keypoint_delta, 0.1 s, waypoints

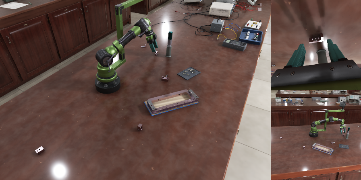R 144 757 1464, 35 93 -14, 36 0 93, 62. Camera 1572, -1 63 77, 100 2 0

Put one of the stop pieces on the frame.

R500521502500500501500499501
